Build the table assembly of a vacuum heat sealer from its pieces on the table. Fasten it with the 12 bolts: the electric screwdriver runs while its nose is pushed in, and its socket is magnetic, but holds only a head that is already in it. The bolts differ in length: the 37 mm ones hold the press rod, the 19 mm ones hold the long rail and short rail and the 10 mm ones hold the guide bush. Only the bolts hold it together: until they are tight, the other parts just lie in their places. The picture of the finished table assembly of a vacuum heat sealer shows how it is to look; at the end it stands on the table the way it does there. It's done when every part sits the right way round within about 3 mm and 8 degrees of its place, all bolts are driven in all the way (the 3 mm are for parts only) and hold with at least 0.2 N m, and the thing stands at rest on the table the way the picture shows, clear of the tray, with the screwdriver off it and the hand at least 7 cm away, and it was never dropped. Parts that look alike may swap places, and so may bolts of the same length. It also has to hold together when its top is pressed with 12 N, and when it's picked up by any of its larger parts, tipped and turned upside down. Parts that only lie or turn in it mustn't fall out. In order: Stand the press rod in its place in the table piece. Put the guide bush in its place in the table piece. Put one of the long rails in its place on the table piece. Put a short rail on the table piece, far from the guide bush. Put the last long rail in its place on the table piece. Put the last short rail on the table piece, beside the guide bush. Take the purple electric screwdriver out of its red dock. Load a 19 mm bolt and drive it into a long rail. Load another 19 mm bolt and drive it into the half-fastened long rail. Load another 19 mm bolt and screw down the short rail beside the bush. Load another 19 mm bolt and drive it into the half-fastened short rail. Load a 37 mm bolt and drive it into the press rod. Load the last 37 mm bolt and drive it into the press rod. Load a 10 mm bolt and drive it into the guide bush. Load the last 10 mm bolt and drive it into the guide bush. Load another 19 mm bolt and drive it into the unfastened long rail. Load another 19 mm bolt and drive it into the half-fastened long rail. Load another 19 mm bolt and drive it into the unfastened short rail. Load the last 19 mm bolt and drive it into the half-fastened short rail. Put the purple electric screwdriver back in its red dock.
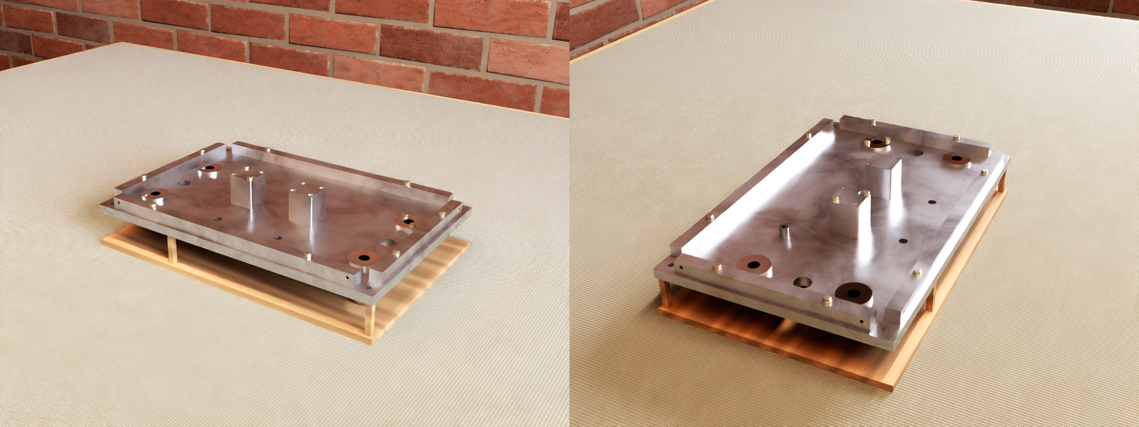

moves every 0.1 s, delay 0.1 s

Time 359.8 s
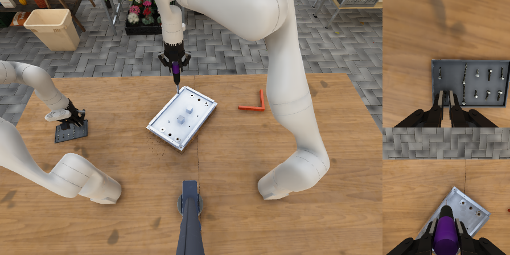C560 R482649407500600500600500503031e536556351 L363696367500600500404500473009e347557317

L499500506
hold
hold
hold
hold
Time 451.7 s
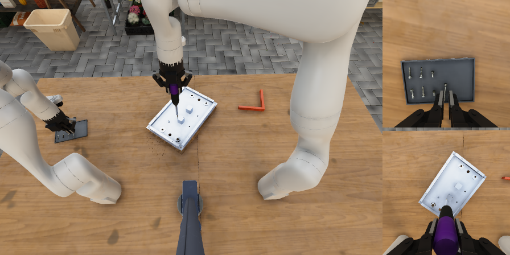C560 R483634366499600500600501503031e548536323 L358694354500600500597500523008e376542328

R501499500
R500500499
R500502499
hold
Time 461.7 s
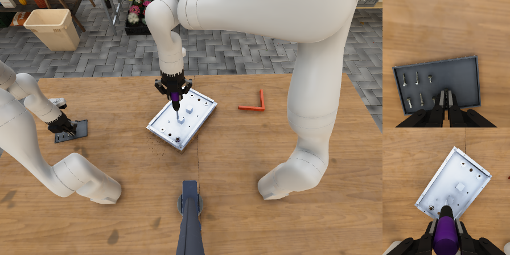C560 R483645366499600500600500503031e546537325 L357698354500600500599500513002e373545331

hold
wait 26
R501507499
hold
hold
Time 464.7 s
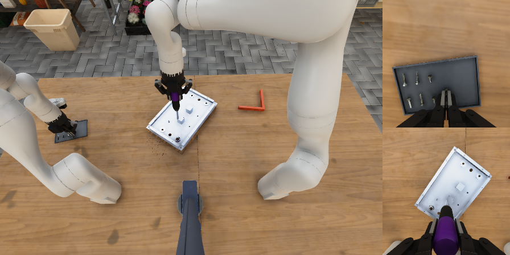C560 R483645366499600501600501503031e546537325 L357698354500600500599500513002e373545331

R500507500
hold
hold
hold
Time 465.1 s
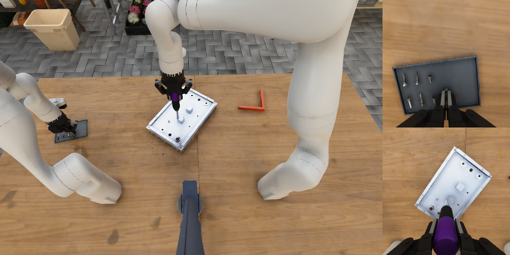C560 R483645366499600500600501503031e546537325 L357698354500600500599500513002e373545331

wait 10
L500501500
R500505499 L500498500
R500503499 L500493500
R500498499 L503484502500502499500
R500491500 L509479504500504497500
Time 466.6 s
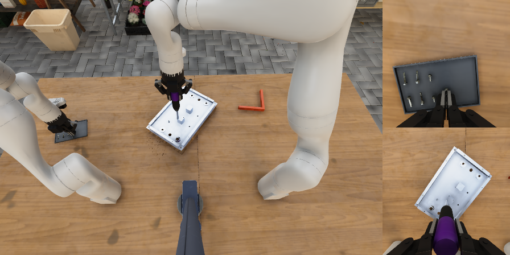C560 R483644366500600501600500503031e546537325 L357696354500600500599500513002e375543328

R501482502 L519478506500509493500
R501471507 L530480508500513488500
R501466518 L540484512501518484500
R502469526 L549489513503521480500
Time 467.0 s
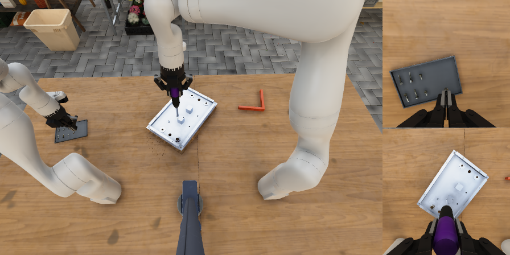C560 R484636367499600501600501503031e547536325 L367687357511599499599489498002e374540321

R501472534 L553492514505522478500
R500478536 L553492514506522478500
R500485531 L553493514508521478500
R500490522 L553493514509521478500
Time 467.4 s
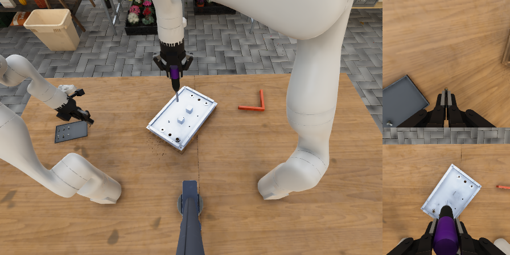C560 R484625381500600500600500503031e545540332 L388683363538592497586463466002e363546321

R499494510 L552492515511520478500
R500497504501500500500 L551490516512519478500
L552489515514518477500
L552489515515517477500
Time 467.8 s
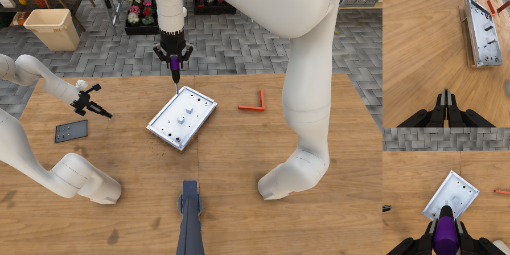C560 R484623385499600501600501503031e544541333 L410680369563577496558449437002e348559324

L552490514516515477500
L552491514517514478500
L553491514518512478500
L554490514519511478500
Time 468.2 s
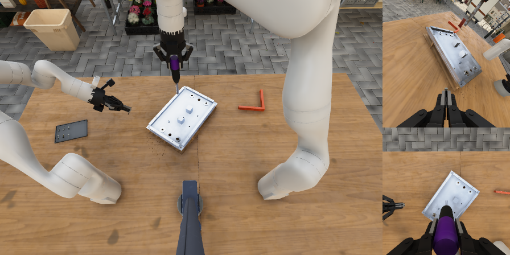C560 R484623385499600501600501503031e544541333 L432676375583555495526453415002e334582331

L553490515520509478500
L552491515521508478500
L551491514520506478500
L550492514519504479500
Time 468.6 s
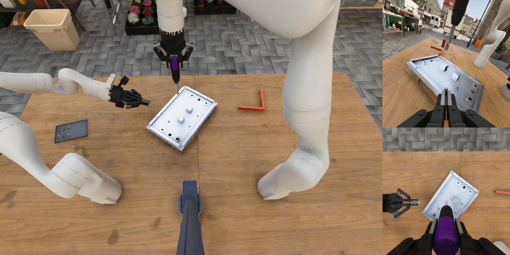C560 R484623385499600501600501503031e544541333 L454672381596529494501476403002e327613341

L548493510517503483500
L545494507513501487500
L539496503508500492500
L531498501
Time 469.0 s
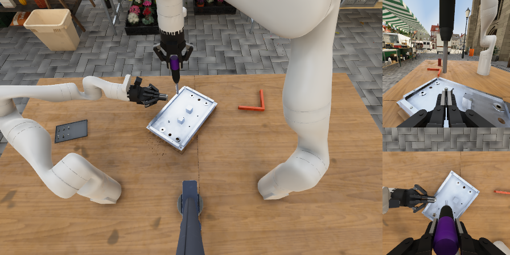C560 R484623385499600501600501503031e544541333 L473669385600508494494498400002e332638351

L521499500501499499500
L513500500
L506501500
hold
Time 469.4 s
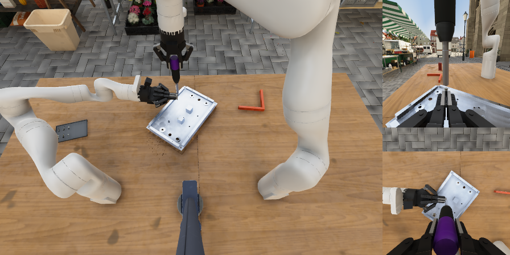C560 R484623385499600501600501503031e544541333 L481669386600506495495500400002e335641354

hold
L500500500
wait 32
L500498500
L500495500
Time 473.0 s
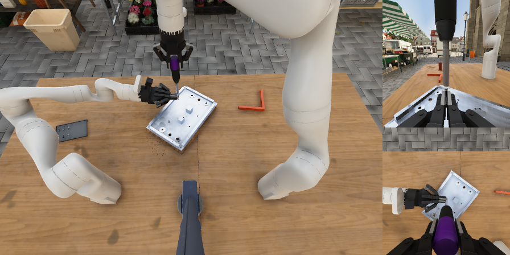C560 R484623385499600501600501503031e544541333 L481668386600506495495500400002e335641354

L499494500
L499495500
L500494500
L500492500
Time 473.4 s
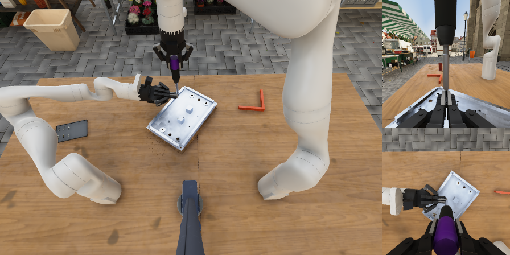C560 R484623385499600501600501503031e544541333 L481666386600507495495500400002e335639354

L500491500
L500492500
L501496500
L501502500
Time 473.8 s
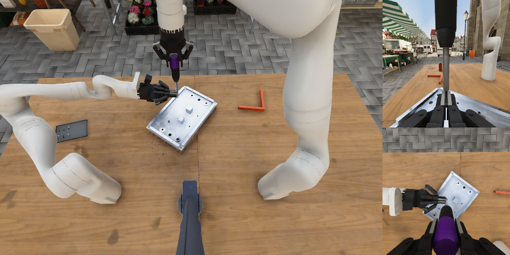C560 R484622385499600501600501503031e544541333 L481664386600507495495500400002e335637354

L500504499
hold
hold
hold
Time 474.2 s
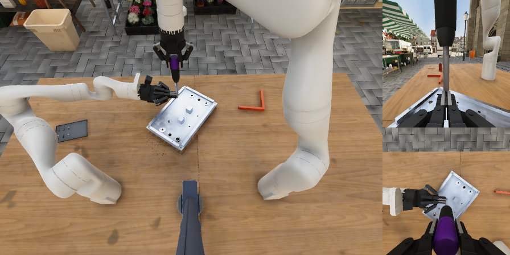C560 R484623385499600501600501503031e544541333 L481666386600507495495500400002e335639354

hold
hold
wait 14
L500499500500500499514
L500499500500500499509
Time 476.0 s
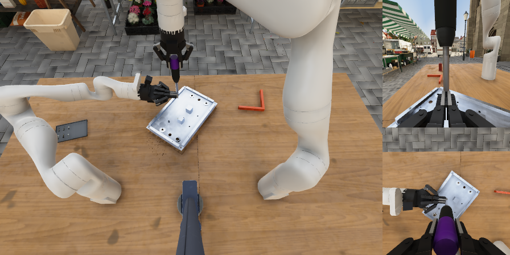C560 R484623385499600501600501503031e544541333 L481666386600507495495500400002e335639354

hold
hold
hold
L499501501
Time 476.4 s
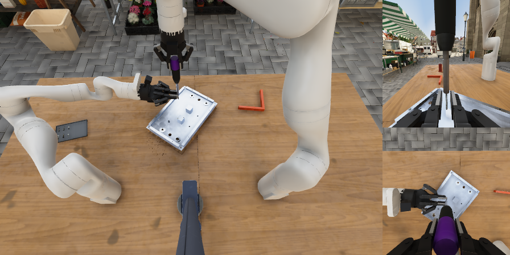C560 R484624385500600500600500503031e544541333 L481665386600506495495500400015e335639354

L497501501
L490501501
L481501501499500501500
L469501500497500503500
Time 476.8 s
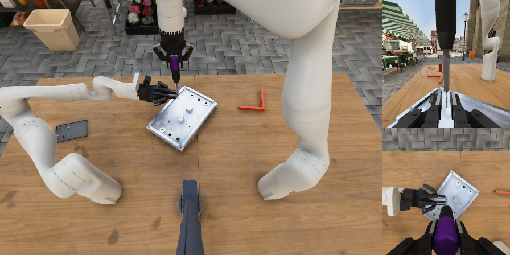C560 R484623385499600501600501503031e544541333 L478666386600506495495500400015e333638351

R501499497 L460503497493500506494
R503501490 L454505496488499511500e485447476
R506503481 L452507493484498515500
R509505471 L450508491481496518500
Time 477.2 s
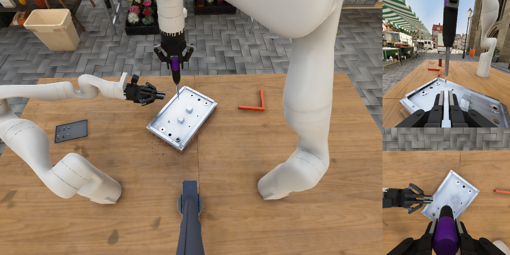C560 R485624383499600500600501503031e546539330 L461667384598517495497487401008e326618341

R512506466 L449510490479494519500
R511509468 L449510490479492520500
R509512474 L448511489479491521500e521426481
R506514484 L447510489479490521500
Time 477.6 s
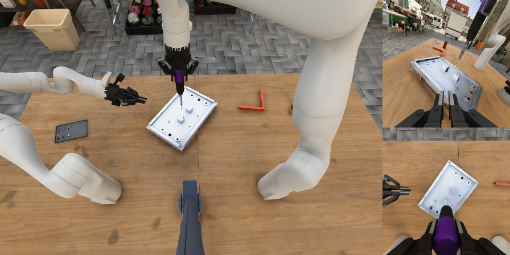C560 R489628370499600501600501503031e552534322 L440671380591541496515459410008e330588331

R502512493 L447510490480488521500
R500509498 L447510489481487521500
R500506500 L448509488482485521500
R501503500 L448509488483484520500
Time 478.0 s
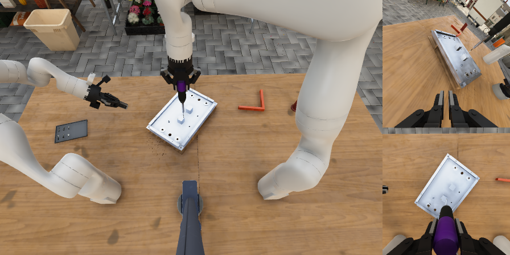C560 R490633367499600501600501503031e553534321 L417675375576565496544444429008e342565324

L449510488485483520500
L449510488486482521500
L449509487487481521500
L448508487488480521500
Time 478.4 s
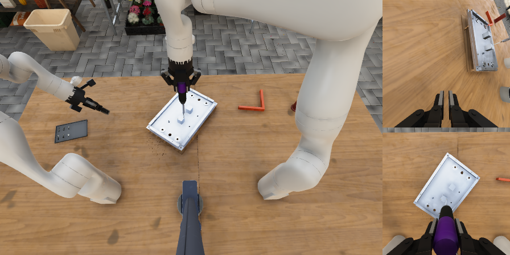C560 R490633367499600501600501503031e553534321 L396679370556583498574449457008e355551321

L449508489490479520500
L449508490492478520500
L449508489493478521500
L449507488494478521500
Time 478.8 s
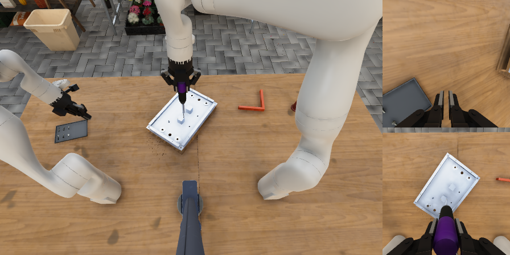C560 R490633367499600501600501503031e553534321 L374683365531595499594469490008e367544321

L450508488496478520500
L456511489498480517500
L465514492499484514500
L477517495500490510500
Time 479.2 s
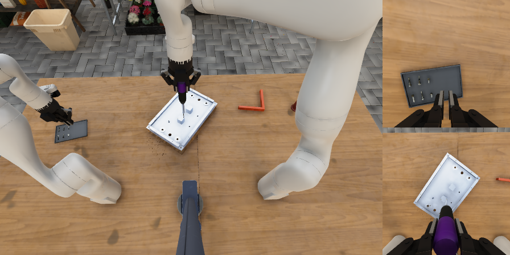C560 R490633367499600501600501503031e553534321 L355687360507600500597493521008e373542324

L487519498500494506500
L495516500
L499510500
L500505501
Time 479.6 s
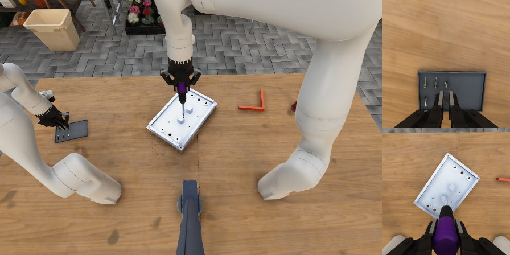C560 R490633367499600501600501503031e553534321 L350693359501600500596499529008e372545328

L500502501
hold
hold
hold
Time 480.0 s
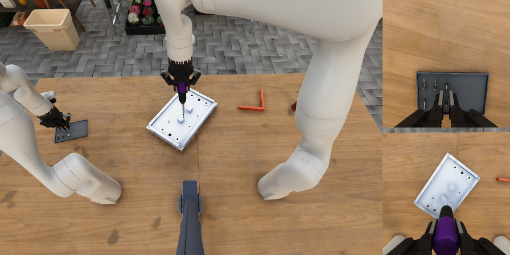C560 R490633367499600501600501503031e553534321 L350694359500600500596500529008e371545329

hold
hold
hold
hold
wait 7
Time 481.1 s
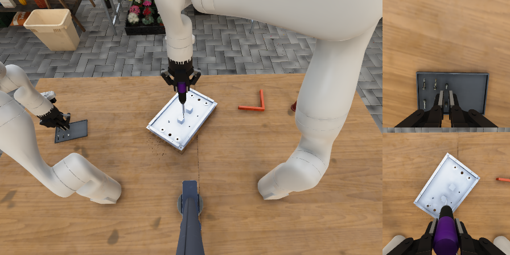C560 R490633367499600501600501503031e553534321 L350694359500600500596500529008e372545329

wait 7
R500500500
R499501500
R500502500
R500502500
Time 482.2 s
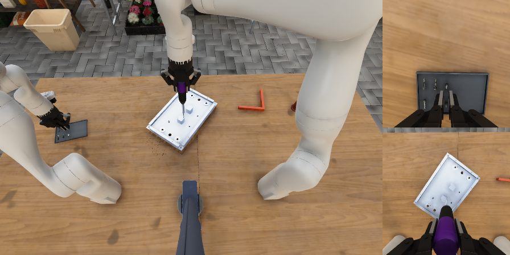C560 R490634367499600501600501503031e552534321 L350694359500600500596500529008e371545329

R500502500
R500502500
R500503500
R500504500
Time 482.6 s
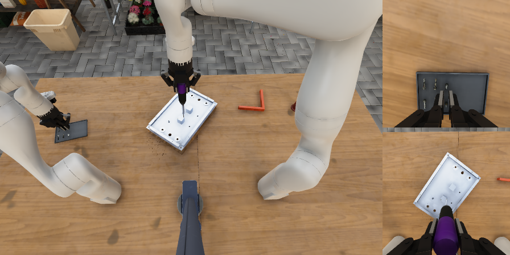C560 R490635367499600501600501503031e552534322 L350694359500600500596500529008e371545329

R501505500
R501505500
R500505500
R500505500
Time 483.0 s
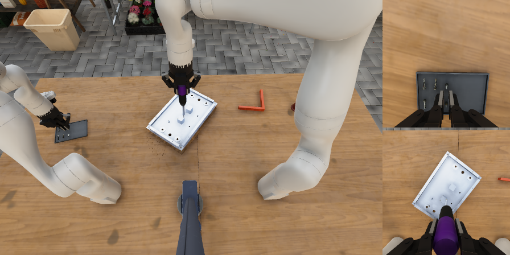C560 R490637367499600501600501503031e552534322 L350694359500600500596500529008e371545329

R500505499
R500505500
R500505500
R501505500
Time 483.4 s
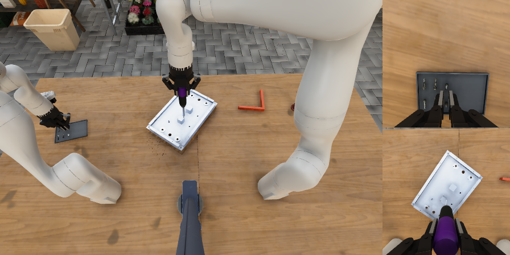C560 R490640367499600501600501503031e551534323 L350694359500600500596500529008e371545329

R500503500
R500502500
R500501500
R500501500
